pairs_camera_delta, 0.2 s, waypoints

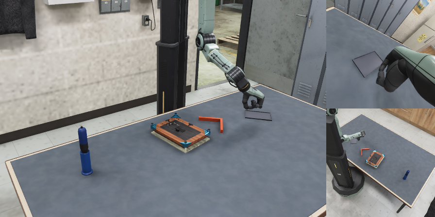R 489 5 1728, 2 87 50, 98 -13 17, 0, tips 22 48 128, 25 64 131, 8 53 84, -14 49 75. Base. Camera 836, 1 -90 -44

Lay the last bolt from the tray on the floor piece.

position x=-23 y=-2 z=-10 rotation rx=-0.1 ry=+6.9 rz=+4.0 thumb thumb_x=+0 thumb_y=+1 thumb_z=-1 index index_x=+0 index_y=-2 index_z=-1 middle middle_x=+0 middle_y=+0 middle_z=+0 ring ring_x=+0 ring_y=+0 ring_z=+0 | base forward=+0 left=+0 turn_left=+0.0
